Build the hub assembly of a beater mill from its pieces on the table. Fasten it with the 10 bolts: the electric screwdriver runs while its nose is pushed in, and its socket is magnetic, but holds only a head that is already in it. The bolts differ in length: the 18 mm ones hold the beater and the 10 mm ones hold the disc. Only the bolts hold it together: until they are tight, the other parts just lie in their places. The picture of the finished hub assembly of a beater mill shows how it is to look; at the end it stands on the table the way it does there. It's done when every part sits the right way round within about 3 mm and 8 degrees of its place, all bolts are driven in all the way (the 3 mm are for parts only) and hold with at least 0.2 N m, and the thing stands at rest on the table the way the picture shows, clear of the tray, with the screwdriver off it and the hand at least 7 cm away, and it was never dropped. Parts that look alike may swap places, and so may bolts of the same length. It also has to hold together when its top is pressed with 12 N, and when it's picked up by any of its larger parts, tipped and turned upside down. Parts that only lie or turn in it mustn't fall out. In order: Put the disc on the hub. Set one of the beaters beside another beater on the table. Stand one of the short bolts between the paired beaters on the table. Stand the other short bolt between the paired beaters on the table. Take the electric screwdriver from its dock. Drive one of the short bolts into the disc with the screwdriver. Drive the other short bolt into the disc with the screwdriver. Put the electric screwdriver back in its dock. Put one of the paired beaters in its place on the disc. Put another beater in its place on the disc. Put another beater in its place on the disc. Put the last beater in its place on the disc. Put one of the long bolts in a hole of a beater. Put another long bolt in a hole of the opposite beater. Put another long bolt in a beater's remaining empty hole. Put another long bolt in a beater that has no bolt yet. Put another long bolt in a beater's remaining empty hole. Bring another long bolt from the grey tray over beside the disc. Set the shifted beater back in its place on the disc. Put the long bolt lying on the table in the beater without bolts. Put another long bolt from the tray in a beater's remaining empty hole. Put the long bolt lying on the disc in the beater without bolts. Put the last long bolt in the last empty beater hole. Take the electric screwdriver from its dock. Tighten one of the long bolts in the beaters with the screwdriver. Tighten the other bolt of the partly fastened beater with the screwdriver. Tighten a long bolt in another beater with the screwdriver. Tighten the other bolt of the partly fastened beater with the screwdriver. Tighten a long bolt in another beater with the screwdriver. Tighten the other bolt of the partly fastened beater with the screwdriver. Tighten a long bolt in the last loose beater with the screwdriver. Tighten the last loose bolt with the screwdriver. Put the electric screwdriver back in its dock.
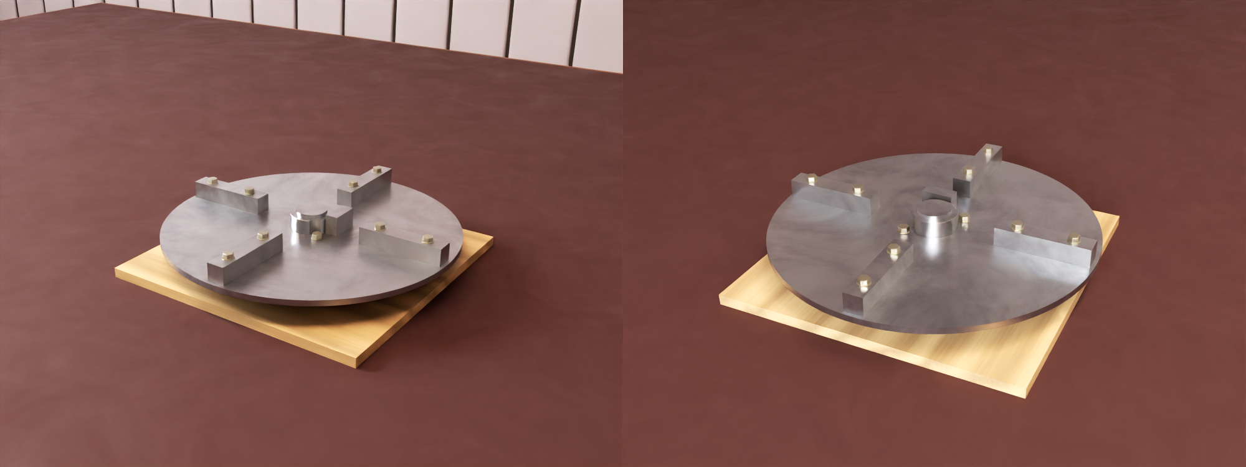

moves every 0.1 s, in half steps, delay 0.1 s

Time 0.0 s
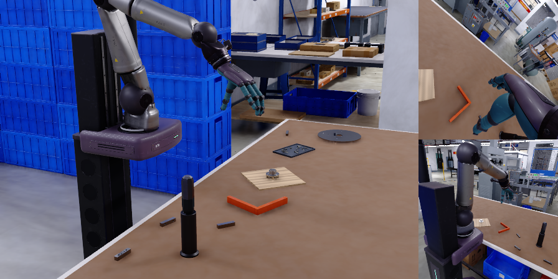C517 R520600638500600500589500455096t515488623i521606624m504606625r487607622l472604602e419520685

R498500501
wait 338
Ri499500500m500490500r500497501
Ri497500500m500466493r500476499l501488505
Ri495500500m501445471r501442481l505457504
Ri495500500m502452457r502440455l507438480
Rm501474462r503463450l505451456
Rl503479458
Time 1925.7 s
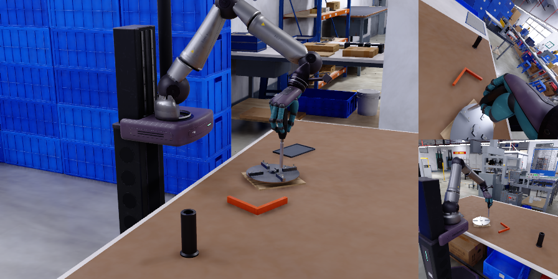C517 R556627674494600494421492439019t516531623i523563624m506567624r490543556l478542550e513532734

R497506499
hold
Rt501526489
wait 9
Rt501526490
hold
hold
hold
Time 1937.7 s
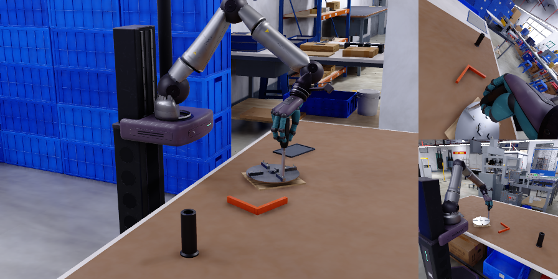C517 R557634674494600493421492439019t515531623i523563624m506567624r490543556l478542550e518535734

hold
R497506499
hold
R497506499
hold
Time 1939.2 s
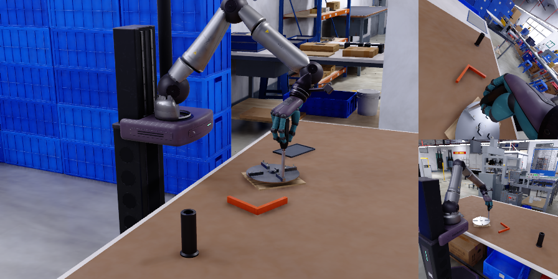C517 R557635674494600493421492439019t515531623i523563624m506567624r490543556l478542550e518535734

hold
R497506499
Ri498490496
R499506498t502526490
hold
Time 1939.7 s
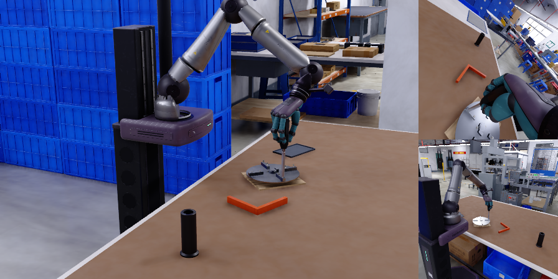C517 R557635674494600493421492439019t515531623i523563624m506567624r490543556l478542550e518535734

R497506499i499490497
hold
R496508501
hold
hold
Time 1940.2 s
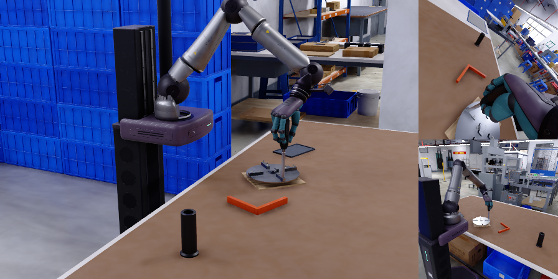C517 R557635674494600493421492439019t515531623i523563624m506567624r490543556l478542550e518536734

hold
hold
hold
hold
Rt503526490
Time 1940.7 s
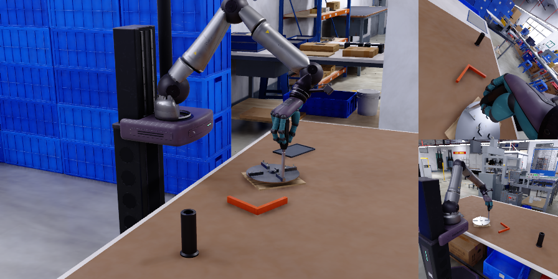C517 R557635674494600493421492439019t515531623i523563624m506567624r490543556l478542550e518536734

R497506499
hold
R496508501t509528489i498493498
Ri498492497
hold
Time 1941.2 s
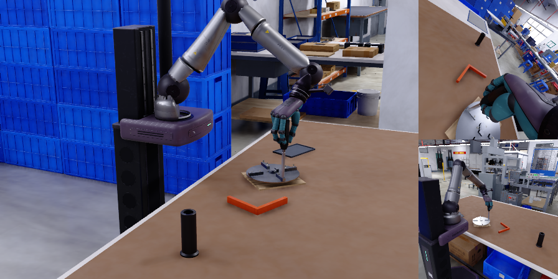C517 R557635674495600493421492439019t515530623i523562624m506567624r490543556l478542550e518536734

R498506501
Rt502527489i499490496
hold
hold
Rt502526490i498490497
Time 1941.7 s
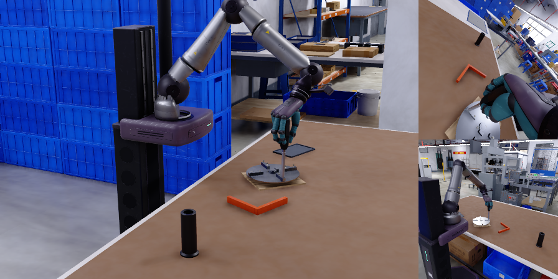C517 R557635674494600493421491439019t516531623i523563624m506567624r490543556l478542550e519536734

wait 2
R497504499
R497500499
R497498499
R497496499t501526490
R497496499
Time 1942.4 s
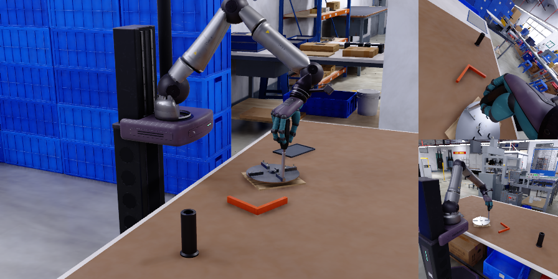C517 R557635674494600493421492439019t516531623i523563624m506567624r490543556l478542550e518536734

hold
hold
hold
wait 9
Rt500527490
hold
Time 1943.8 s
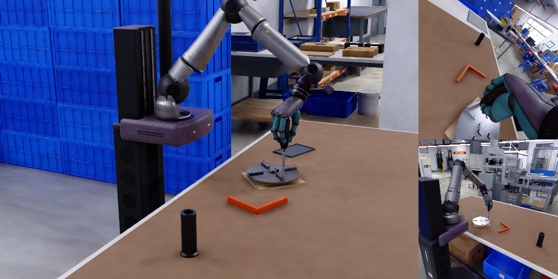C517 R557635674494600493421492439019t516531623i523563624m506567624r490543556l478542550e518535734

hold
R497498499
hold
hold
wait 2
Rt501527489
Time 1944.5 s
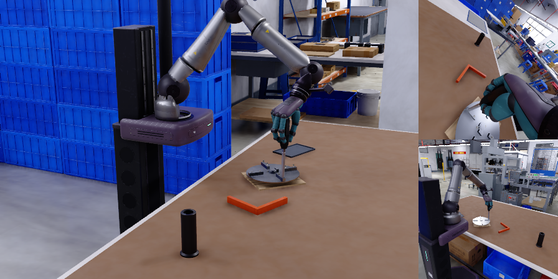C517 R557635674495600493421492439019t515531624i523563624m506567624r490543556l478542550e518535734

hold
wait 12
Rt500527489
hold
hold
hold
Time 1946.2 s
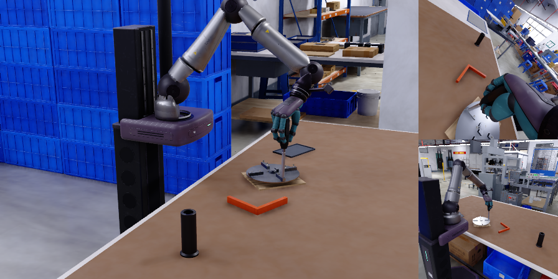C517 R557635674495600493421492439019t515531624i523563624m506567624r490543556l478542550e518535734

hold
hold
hold
hold
Rt501527489
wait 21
Ri499491497
hold
hold
hold
hold
hold
hold
hold
hold
R497494499
R497484502
R497466507
R498440518
R502428532
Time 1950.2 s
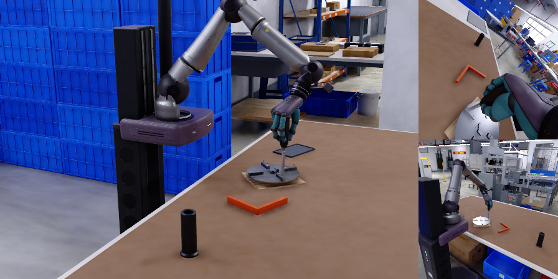C517 R557632675494600494421492439019t515531624i523563624m506567624r490543556l478542550e517534735

R506428552
R509442564
R512466572501500497500
R512490572
R506512563e498500511
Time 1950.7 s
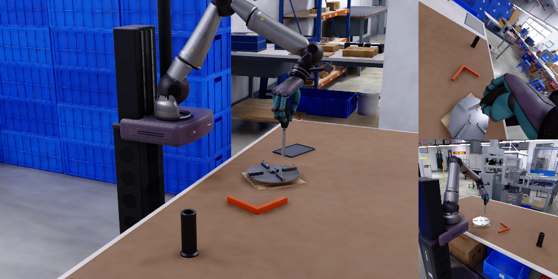C517 R559619686495600493421492439019t515531624i523563624m506567624r490543556l478542550e510530739

R503524551
R501530533
R501530519
R498528508
R498524504
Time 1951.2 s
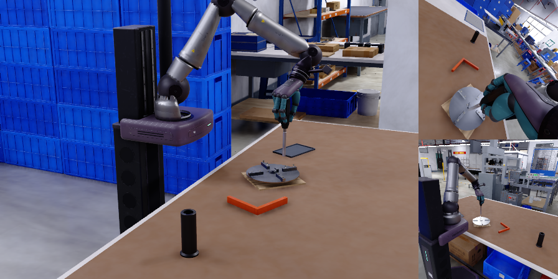C517 R561624697496600493421493439019t515531624i523563624m506567624r490543556l478542550e510530741

R498518501
R498510501
R497504499
hold
hold
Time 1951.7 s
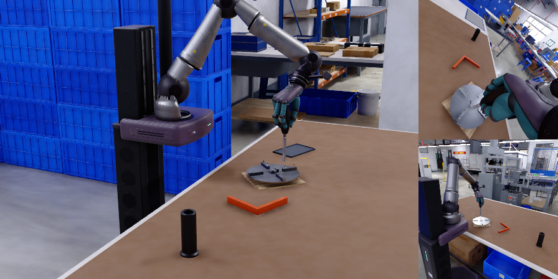C517 R561629697496600494421493439019t515531624i523563624m506567624r490543556l478542550e512532742

hold
hold
hold
hold
hold
hold
hold
hold
hold
hold
hold
hold
hold
Rt502527489
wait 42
R499498498
R501502497
R504508495
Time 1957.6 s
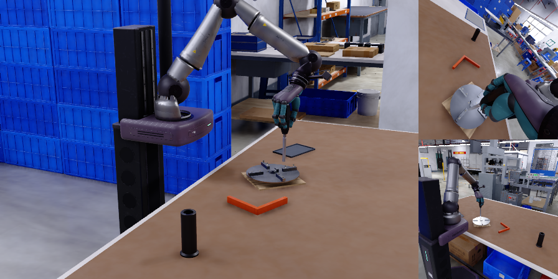C517 R561629697496600494421493439019t515531624i523563624m506567624r490543556l478542550e512532742

R506512494
R506512494
R504510495
R501506497
R499504498
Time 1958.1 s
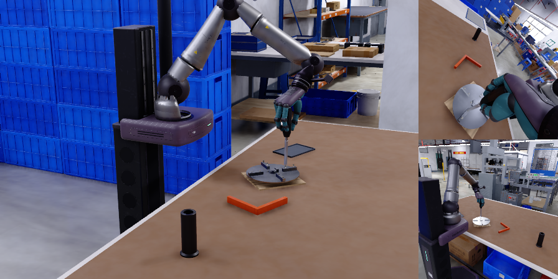C517 R563631696496600494421493439019t515531624i523563624m506567624r490543556l478542550e515533741

R498502501500496500500
R498502501500482500500
R498500501500468500500
R496500501500460500500
R496500501500458500500
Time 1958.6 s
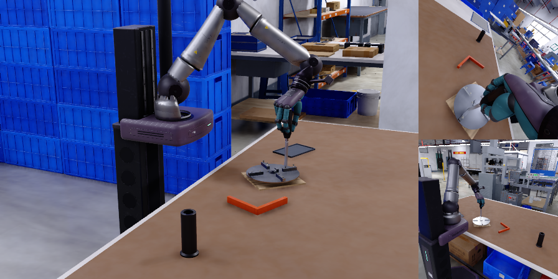C517 R563632696496600493427493432019t515531624i523563624m506567624r490543556l478542550e514533742

R496500501500456500500
R497500502499456498500
R497500502499456498500
R497502502500458500500
R497502502500458500500
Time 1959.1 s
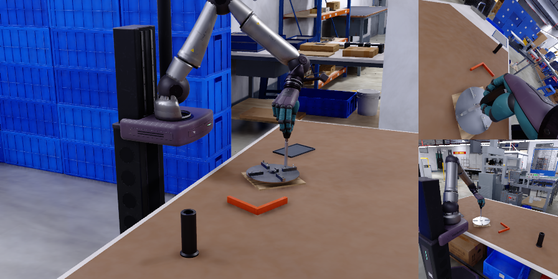C517 R563632697499600492453493412019t515531624i523563624m506567624r490543556l478542550e506528743

R496502501500458500500
R496502501499456498500
R496502501500460500500
R496502501500474500500
hold
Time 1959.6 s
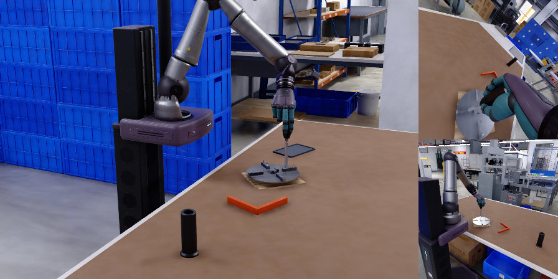C517 R563633697501600493484493402019t515531624i523563624m506567624r490543556l478542550e499524742

hold
hold
hold
hold
Rt501527489
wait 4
Ri499492498
hold
hold
hold
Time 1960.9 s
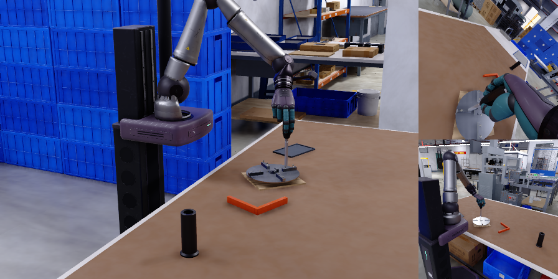C517 R562632697501600493489493401019t515531624i523563624m506567624r490543556l478542550e497524742

hold
hold
Ri499491497
hold
hold
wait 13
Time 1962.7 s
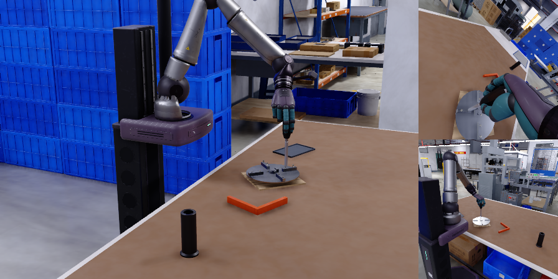C517 R562632697501600493489493401019t515531624i524563624m506567624r490543556l478542550e497524742

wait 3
R498496497
R495490496
R494484494
R493478493
R494480494
hold
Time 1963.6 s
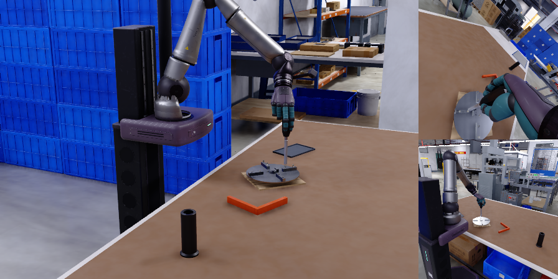C517 R562630697501600493489493401019t515531624i524563624m506568624r490543556l478542550e496523741

hold
hold
hold
hold
hold
hold
hold
hold
hold
hold
hold
hold
Ri498491497
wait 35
Rt501527488
hold
hold
hold
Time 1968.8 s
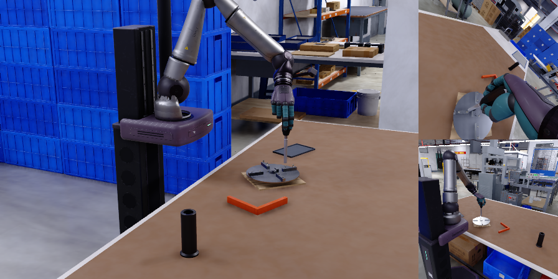C517 R562629697501600493489493401019t515531623i523563624m506567624r490543556l478542550e495523741

Rt501527489
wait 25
R497500499
R499506503
R501510504
R501510504
R499508503
R497506502
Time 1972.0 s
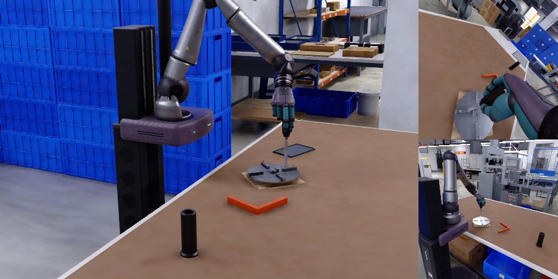C517 R562631697501600493489493401019t515531623i523563624m506567624r490543556l478542550e497523742

R496502501500506500500
R497500499500520500500
R499498498500534500500
R498498497500542500500
R498498497500544500500
